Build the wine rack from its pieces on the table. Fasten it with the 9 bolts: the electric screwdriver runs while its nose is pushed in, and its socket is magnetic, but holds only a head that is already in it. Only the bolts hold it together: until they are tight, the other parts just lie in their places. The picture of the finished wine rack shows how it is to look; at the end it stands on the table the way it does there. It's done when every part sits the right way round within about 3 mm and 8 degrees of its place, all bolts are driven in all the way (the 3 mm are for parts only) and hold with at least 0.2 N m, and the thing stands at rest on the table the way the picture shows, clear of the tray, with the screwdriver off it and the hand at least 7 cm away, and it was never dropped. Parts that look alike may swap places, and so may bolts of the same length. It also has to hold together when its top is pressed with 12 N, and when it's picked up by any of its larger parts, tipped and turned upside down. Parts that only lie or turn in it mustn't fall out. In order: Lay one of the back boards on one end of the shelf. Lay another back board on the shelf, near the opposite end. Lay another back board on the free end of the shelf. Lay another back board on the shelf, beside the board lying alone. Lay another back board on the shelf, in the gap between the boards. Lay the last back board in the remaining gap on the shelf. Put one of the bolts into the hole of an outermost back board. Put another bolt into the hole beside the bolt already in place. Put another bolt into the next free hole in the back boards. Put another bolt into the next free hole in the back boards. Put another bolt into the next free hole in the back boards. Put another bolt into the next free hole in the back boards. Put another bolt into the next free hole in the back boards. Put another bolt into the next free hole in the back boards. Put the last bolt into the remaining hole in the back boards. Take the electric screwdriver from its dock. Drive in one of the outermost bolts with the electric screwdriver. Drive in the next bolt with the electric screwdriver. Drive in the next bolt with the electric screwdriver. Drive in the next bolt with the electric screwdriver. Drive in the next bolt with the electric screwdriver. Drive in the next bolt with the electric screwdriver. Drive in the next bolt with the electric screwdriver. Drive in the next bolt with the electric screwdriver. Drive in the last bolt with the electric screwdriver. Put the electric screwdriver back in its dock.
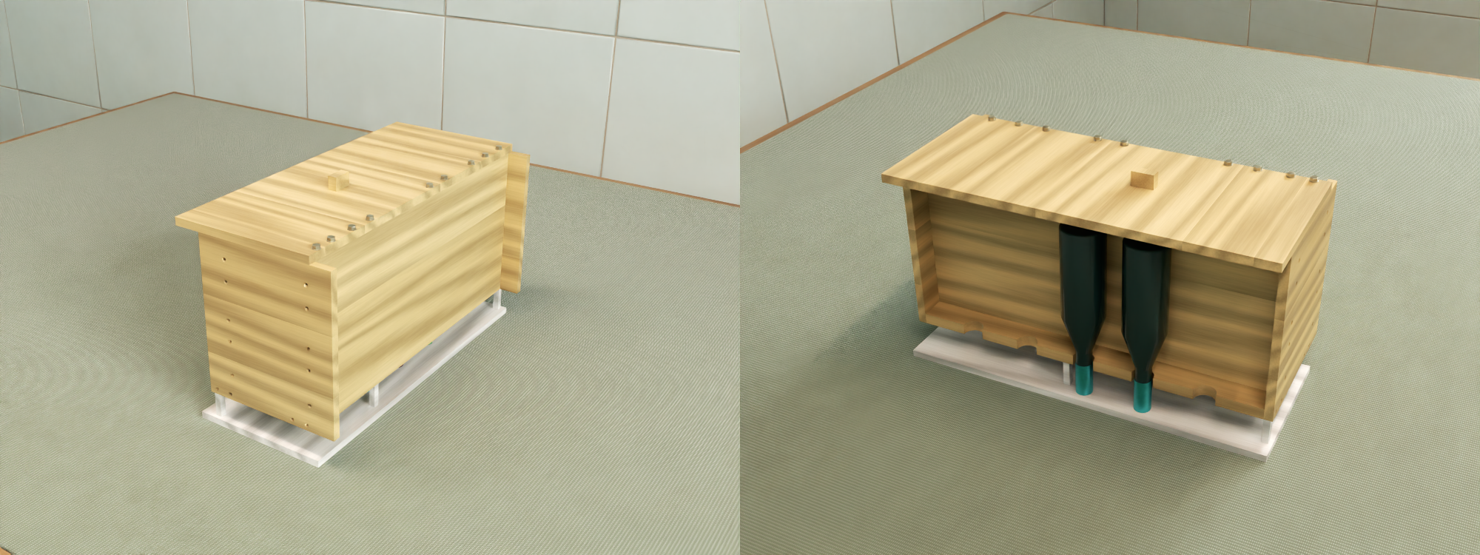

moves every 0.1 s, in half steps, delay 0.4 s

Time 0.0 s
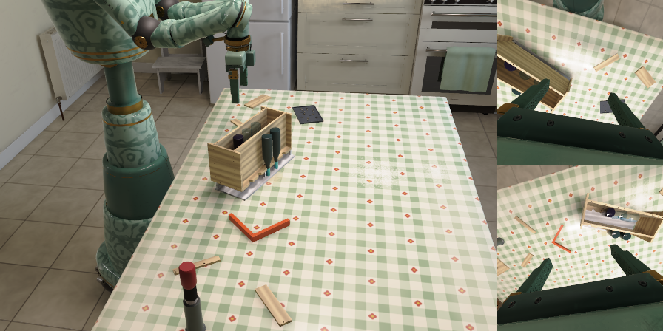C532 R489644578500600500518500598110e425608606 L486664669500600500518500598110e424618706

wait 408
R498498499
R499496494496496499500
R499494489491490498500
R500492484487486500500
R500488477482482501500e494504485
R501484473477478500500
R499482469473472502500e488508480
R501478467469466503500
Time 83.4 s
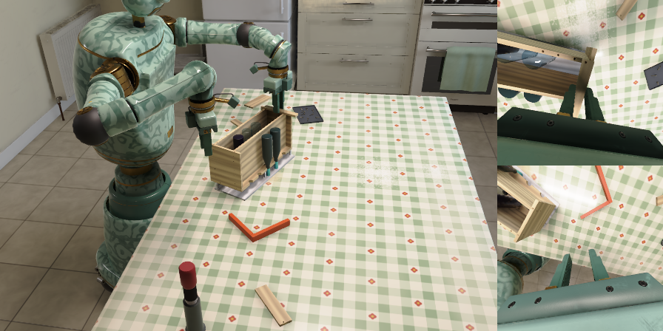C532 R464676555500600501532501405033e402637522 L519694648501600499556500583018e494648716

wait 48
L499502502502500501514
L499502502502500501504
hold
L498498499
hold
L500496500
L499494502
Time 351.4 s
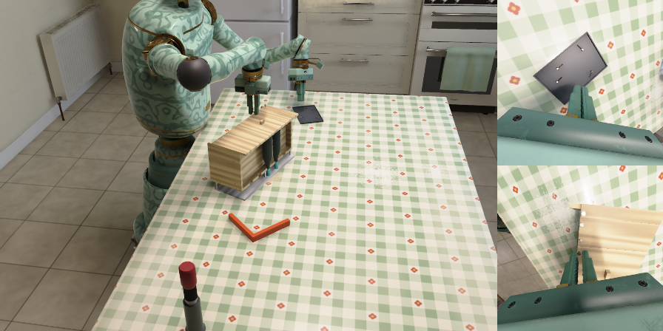C532 R497691640500600500596500472010e458629579 L543721727497591459446464424002e494698793

R499496502 L472458470478442559500
R499492502 L471460469480446563500
R499488502 L471460469480450566500e491504505
R498486499 L474458469483452569500
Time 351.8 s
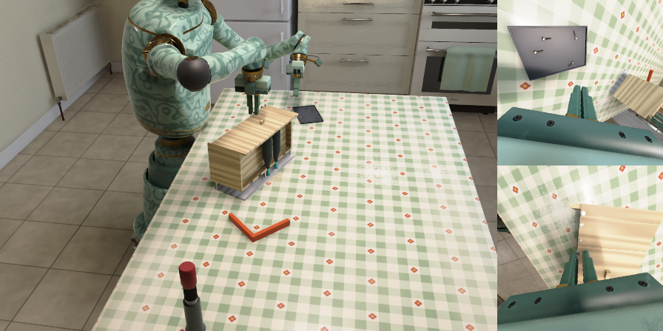C532 R497691640500600500596500472010e458629579 L537712720487579440505440420002e494698796

R501482506500500500506 L474458472485456570500
R508478522 L474458472487462571500
R518478542 L476462473486468568500e489508501
R527484565 L480468477488472562500
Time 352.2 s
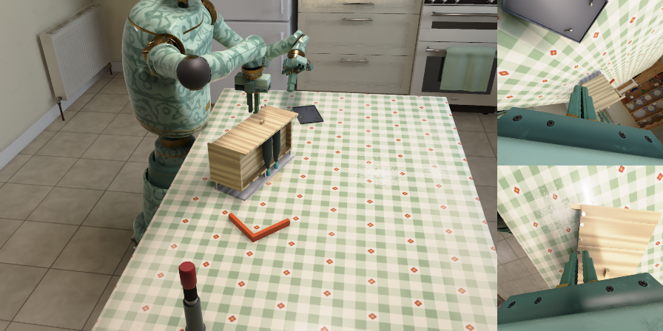C532 R497689640500600500596500472010e457628579 L531703713479561424562448441002e492698798

R533488583 L483472476490478551500
R537490591 L484474469494486533500
R538490594 L483476461496492517500
R539490595 L487480459499496507500
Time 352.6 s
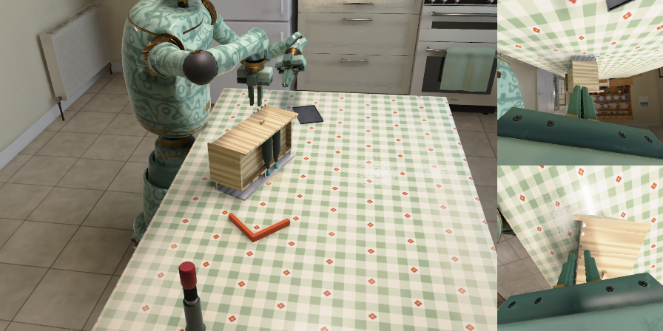C532 R501685648500600500596500472016e466625585 L526695707474542413592485465002e490699799

R540490594 L491488467
R539490592 L494494482
R537490591
R534492586
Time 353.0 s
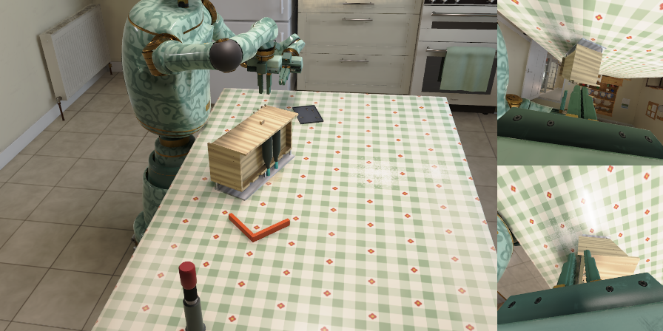C532 R509683668499600499596501472016e483623602 L523690699474535410596500472002e491700796

R531494573
R523500554
R515502532
R507502513
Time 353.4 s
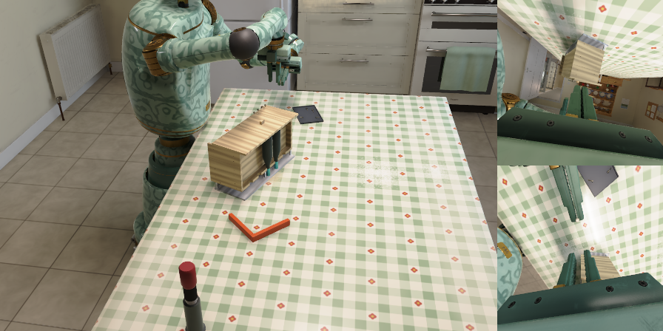C532 R518681688499600499596501472016e493621620 L523690697474535410596500472002e491700795

hold
hold
hold
hold
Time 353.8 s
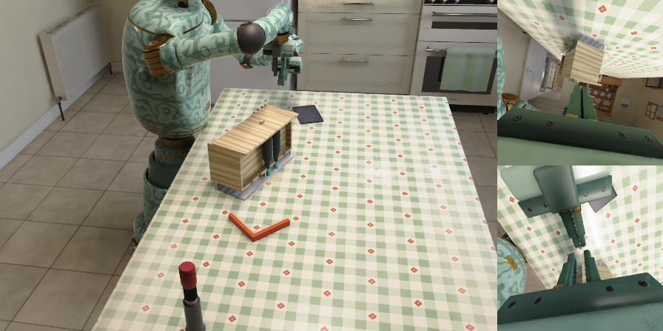C532 R521681696499600500596501472016e496622628 L523690697474535410596500472002e491700795

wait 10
R499500502500500500496
R499508502
R500518500
R500520500
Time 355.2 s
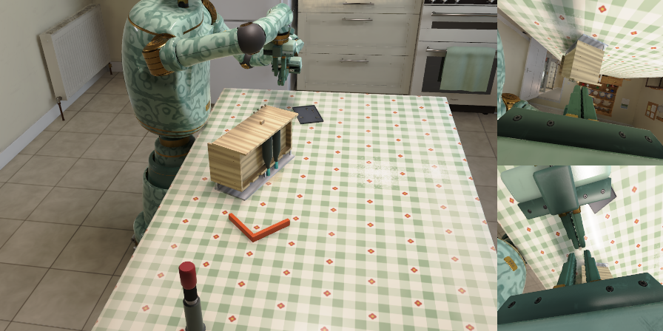C532 R521681696500600500596500472016e496622628 L523690697474535410596500472002e491700795

R500514500
R500510500
R500508500
hold
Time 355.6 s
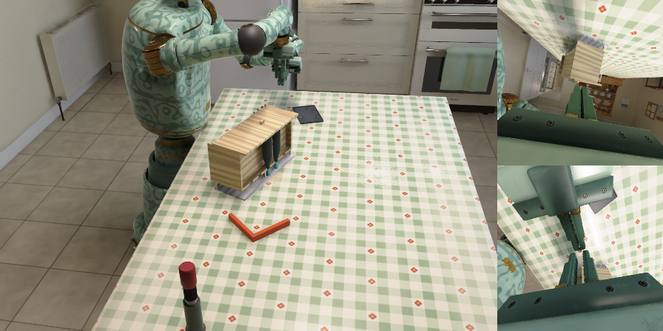C532 R522684696500600500596500472012e497624628 L523690697474535410596500472002e491700795

hold
R497500500500500500495
hold
R500500500500500500497
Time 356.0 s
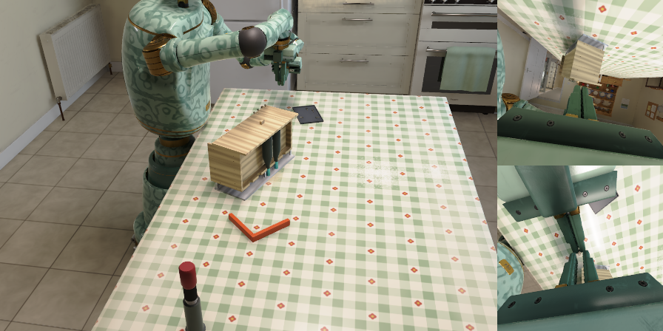C532 R522686696500600500596500472012e497625628 L523690697474535410596500472002e491700795

hold
hold
hold
hold
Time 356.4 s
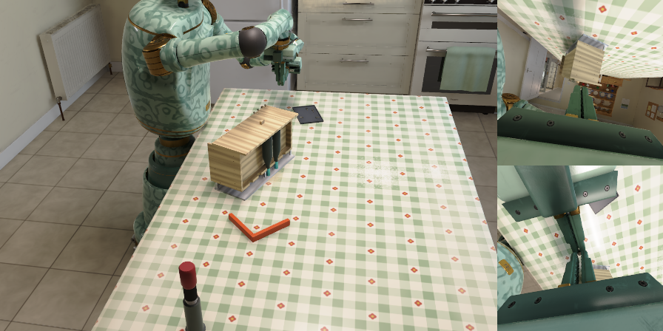C532 R522686696500600500596500472006e497625628 L522690697474535410596500472002e491700795

hold
L497498500500500500518
hold
hold
R497498500 L500500500
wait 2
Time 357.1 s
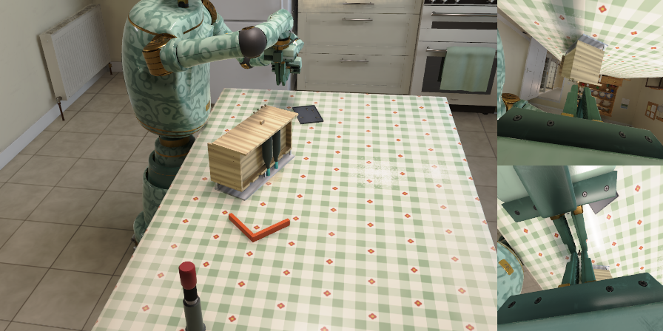C532 R522686696500600500596500472006e497625628 L522689697474535410596500472020e491700795

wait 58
R498496496 L501500506
R493484487 L506506525
R485474470 L512514543502498504500
R472478445 L518518542510490516500e490492528
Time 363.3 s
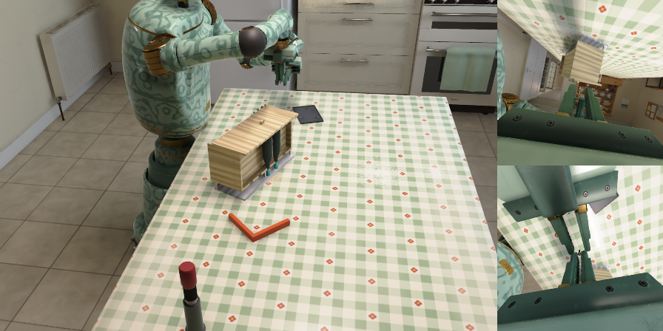C532 R522686696500600500596500472006e497625628 L522690697474535410596500472020e491700795

R460488419 L519524533519482531500
R456496408 L523526523531472548500
R454500407 L525528520539464560500
R454500407 L528528522541458564500
